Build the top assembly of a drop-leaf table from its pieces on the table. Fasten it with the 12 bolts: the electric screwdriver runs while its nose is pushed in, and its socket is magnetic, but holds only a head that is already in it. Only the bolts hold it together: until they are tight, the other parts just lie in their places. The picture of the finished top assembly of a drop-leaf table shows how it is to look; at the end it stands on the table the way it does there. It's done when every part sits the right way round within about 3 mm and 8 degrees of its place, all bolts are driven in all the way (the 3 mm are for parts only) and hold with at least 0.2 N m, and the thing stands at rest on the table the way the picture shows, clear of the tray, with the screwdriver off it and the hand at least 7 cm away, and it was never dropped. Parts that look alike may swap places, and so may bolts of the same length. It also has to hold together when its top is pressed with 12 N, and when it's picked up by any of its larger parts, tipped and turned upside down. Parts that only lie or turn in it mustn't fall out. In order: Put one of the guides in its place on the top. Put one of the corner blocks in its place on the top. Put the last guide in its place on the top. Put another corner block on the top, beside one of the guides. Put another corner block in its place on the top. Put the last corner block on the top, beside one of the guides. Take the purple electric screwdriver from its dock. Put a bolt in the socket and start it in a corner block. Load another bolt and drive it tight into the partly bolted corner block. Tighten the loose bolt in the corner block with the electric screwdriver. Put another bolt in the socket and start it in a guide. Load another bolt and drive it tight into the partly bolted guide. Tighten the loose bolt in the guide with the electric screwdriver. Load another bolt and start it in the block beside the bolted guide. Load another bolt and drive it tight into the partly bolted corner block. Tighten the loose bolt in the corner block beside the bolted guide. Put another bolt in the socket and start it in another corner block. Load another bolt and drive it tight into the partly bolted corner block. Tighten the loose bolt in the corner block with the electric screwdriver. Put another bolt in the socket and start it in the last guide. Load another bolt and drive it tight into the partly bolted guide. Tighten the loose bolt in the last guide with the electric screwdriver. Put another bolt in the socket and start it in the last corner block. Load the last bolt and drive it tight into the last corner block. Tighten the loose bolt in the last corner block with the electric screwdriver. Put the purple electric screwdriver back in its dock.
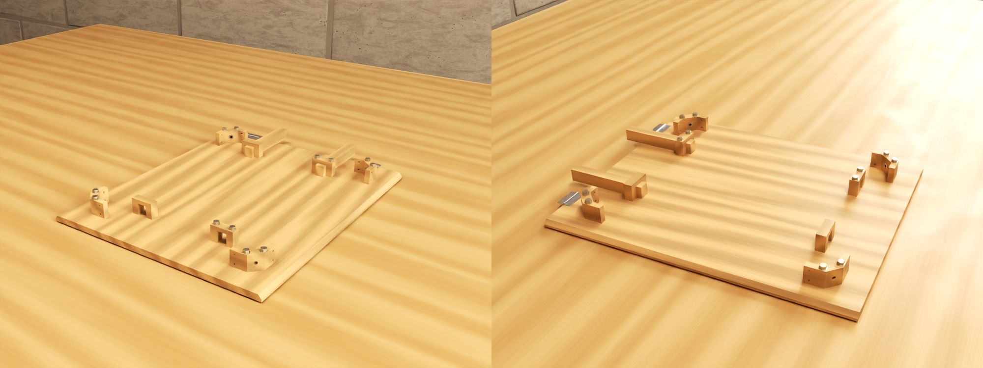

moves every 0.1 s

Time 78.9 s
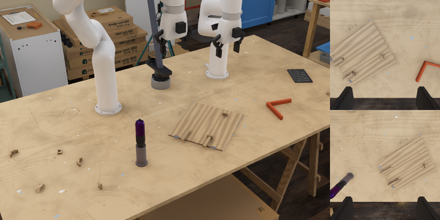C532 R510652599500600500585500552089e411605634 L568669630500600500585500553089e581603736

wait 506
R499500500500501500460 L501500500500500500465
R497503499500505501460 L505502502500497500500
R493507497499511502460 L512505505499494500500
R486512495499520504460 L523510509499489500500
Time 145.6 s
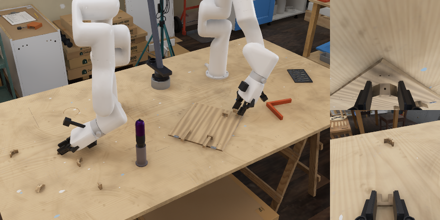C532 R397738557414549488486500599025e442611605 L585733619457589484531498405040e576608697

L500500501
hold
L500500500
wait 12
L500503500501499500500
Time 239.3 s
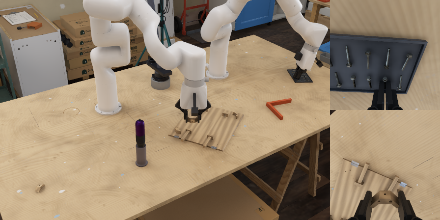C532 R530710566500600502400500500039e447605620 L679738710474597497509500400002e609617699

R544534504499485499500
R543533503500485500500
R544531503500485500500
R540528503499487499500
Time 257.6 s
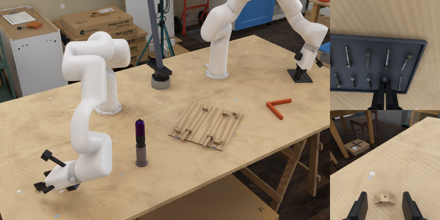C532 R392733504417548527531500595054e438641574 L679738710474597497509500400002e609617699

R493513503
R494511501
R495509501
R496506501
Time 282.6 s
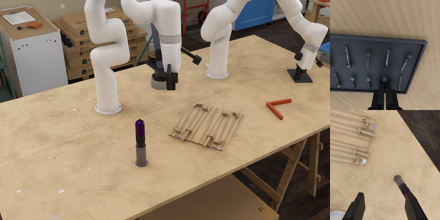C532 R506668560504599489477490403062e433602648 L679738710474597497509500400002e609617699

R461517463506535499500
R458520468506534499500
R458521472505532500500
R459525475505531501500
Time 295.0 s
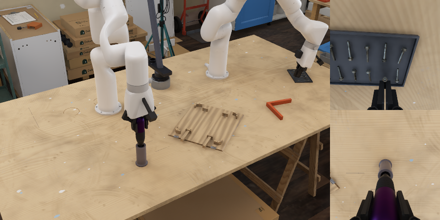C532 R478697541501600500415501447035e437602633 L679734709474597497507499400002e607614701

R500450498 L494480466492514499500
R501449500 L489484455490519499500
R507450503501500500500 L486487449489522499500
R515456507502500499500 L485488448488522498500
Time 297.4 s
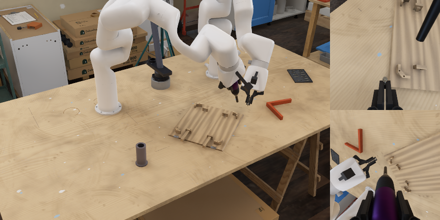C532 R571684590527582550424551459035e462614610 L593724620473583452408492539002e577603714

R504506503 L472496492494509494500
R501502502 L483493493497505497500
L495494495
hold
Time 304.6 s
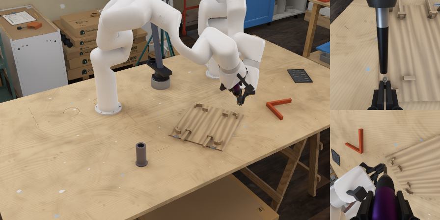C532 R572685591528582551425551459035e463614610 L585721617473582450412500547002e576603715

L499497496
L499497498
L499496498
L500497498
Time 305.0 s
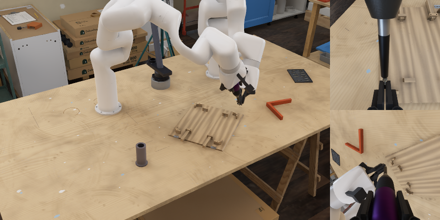C532 R572685591528582551425551459035e463614610 L585720616473582450412500547002e576603715

L500496498
L499498499
L499498499
L499499499
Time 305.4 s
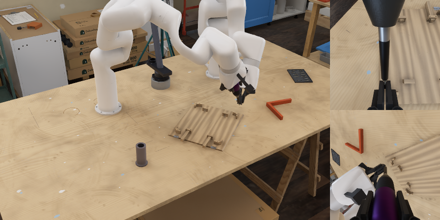C532 R572685591528582551425551459035e463614610 L584719615473582450412500547002e575602715

L500498499
hold
L500498499
L499498499
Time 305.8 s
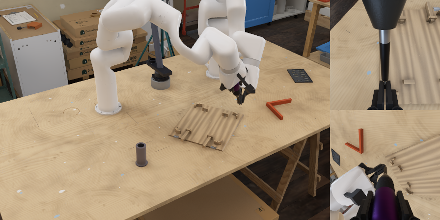C532 R572685591528581551425551459035e463614610 L584719615473582450412500547002e575602716

L499497498
hold
hold
hold
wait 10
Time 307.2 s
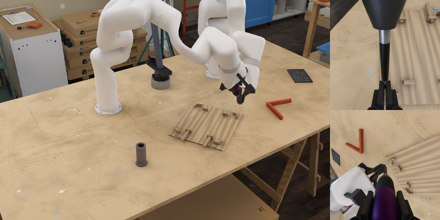C532 R572685591528582551425551459035e463614610 L584718615473582450412500547002e575602716

R500501501499497498500
R500502501497491494500
R501502501495485490500
R501502501494481488500
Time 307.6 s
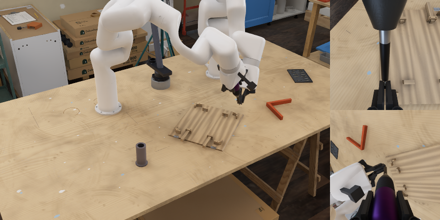C532 R572685591528582551437555446035e462614610 L584718615473582450412500547002e575602716

R500501501493478487500
R500501501493478486500
R500499501493478486500
R500500500493478486500
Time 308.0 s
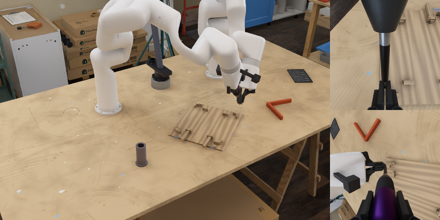C532 R571685591527582551469558424035e462615608 L584718615473582450412500547002e575602716

R500500500493478486500
R501501500494478487500
R501500500494479487500
R500500501494480487500
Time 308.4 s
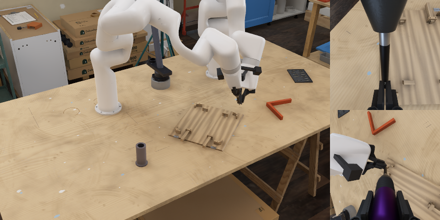C532 R571685591527581552505552415035e462616607 L584718615473582450412500547002e575602716

R500499501494481488500
R501499501494483489500
R500500500497490493500
R500500501501501500500 L500499500
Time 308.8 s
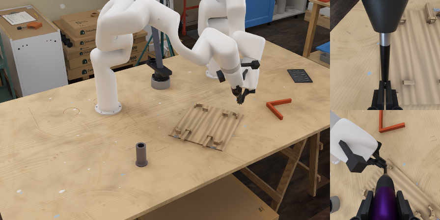C532 R571685591527582551527545415035e461615606 L584718615473582450412500547002e575602716

R500500501502506504500
R501499501502505503500
R500500501501502501500
hold
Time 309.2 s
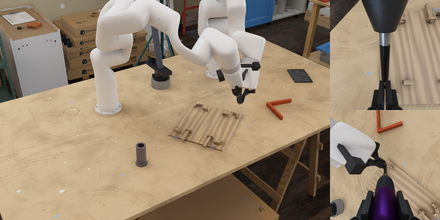C532 R571685591527582551520547414035e461615607 L584718615473582450412500547002e575602716

hold
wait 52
L500500499500500500514
L500500499500500500506
hold
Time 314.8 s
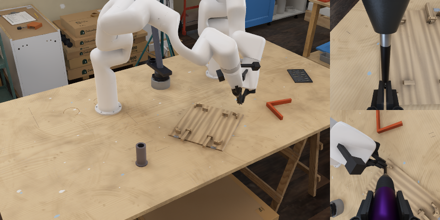C532 R571685591527582551520547414035e461615607 L584718614473582450412500548009e575602716

hold
R500497498 L500498502
R498492495 L502493505
R498489496498500500500 L509490509501498501500
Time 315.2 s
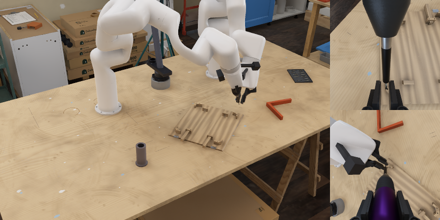C532 R571685591526582551521547414035e461615607 L584717615473582450412500548012e575602718

R501488504494500503500 L523492514504493504500
R506492517490500506500 L536496516507488508500
R510497527486500507500 L548499517510484510500
R512499529484500507500 L550502518512482511497
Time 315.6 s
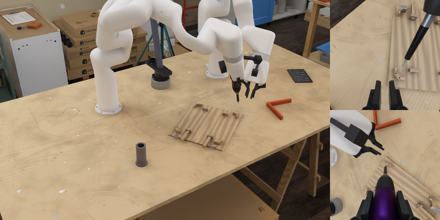C532 R573681596521589540517537409035e462613612 L597714621473584453406488533012e576602722

R512502532484500508500 L553502520512480511500
R513501533483500508500 L550502523512480510500
R513501534483500508500 L552502526513479510500
R512505534484500508500 L548504530513479510500
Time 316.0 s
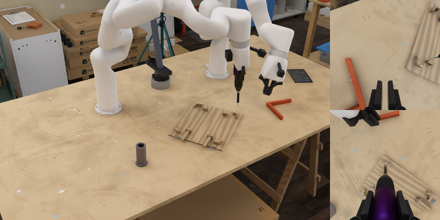C532 R579683610509598518514516402035e468614619 L619715630473588461404471501008e580602719

R511509528486500507500 L546503533512479509500
R510513524488500505500 L545502537512479508500
R505513515493500503500 L542501538512480508500
R502510506497500501500 L541501540512479507500
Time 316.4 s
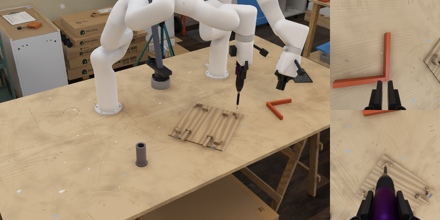C532 R582688620501600501514501401035e475617623 L638716644473591468413462467008e584603717

L540500541512479507500
L540500541512479506500
L538501541513479506500
L537502542513478506500
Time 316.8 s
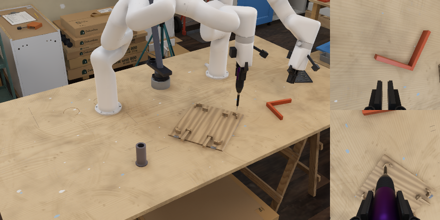C532 R582689620501600501514501401035e476617623 L655716661473593476432464436008e589604715

L535504545513478505500e514505488
L533505547512478504500
L530505547512478504500
L528507550512477504500
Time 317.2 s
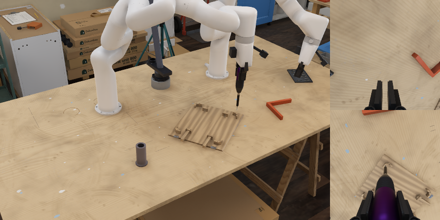C532 R582689620501600501514501401035e476617623 L669718680474595484459474413008e595606711

L523509551512477503500
L518512553513477503500
L513512552512478502500
L510513550511480501500
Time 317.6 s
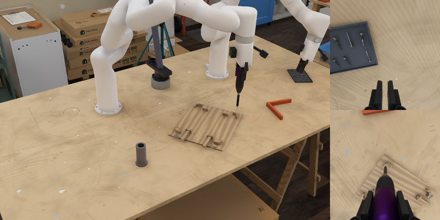C532 R582689620501600501514501401035e476617623 L677723701473596492491489401008e601609708

L507513543509484500500
L503514531507488501500
L501515518504493500500
L500513507
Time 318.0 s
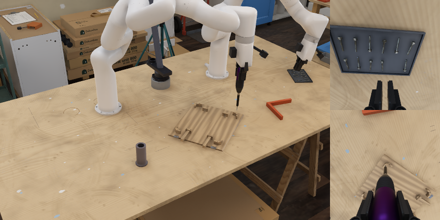C532 R582689620501600501514501401035e476617623 L680729715474596496510499400008e606612707

L500507501501500500500
L500502500
hold
hold
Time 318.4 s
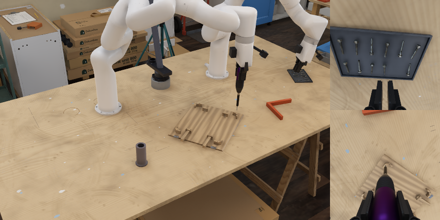C532 R582689620501600501514501401035e476617623 L680730716474596497510500401008e607613706

hold
hold
hold
hold
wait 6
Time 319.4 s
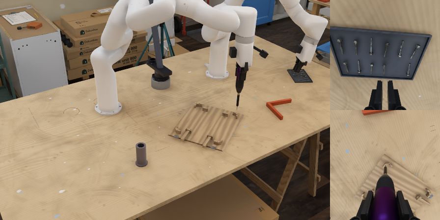C532 R582689620501600501514501401035e476617623 L680730716474597497510500400008e607612706

hold
hold
hold
hold
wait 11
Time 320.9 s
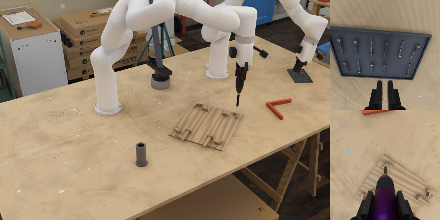C532 R582689620501600501514501401035e476617623 L680730716474597497510500400008e607612706

hold
hold
hold
hold
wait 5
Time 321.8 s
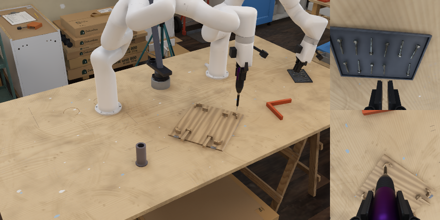C532 R582689620501600501514501401035e476617623 L680730716474597497510500400008e607612706

hold
hold
hold
hold
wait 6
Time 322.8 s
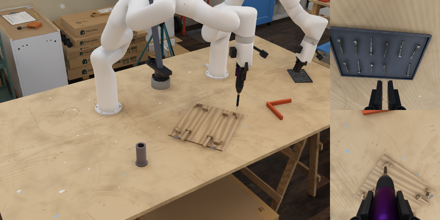C532 R582689620501600501514501401035e476617623 L680730716474597497510500400008e607612706

hold
hold
hold
hold
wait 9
